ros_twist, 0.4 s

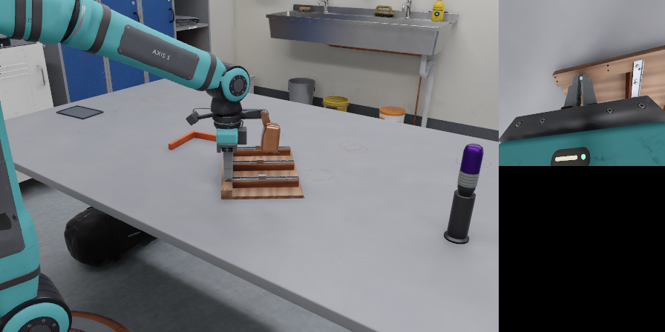R 558 47 46, -1 -1 -100, 53 85 -1, 6. Base. Camera 40 -858 526, 49 77 -41, 84 -54 -1

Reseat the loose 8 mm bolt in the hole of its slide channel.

twist: {linear: {x: 0.003, y: -0.001, z: -0.006}, angular: {x: 0.00, y: 0.00, z: 0.00}}
gripper: {position: 0.000}
cmd_vel: {linear: {x: 0.000, y: 0.000}, angular: {z: 0.000}}
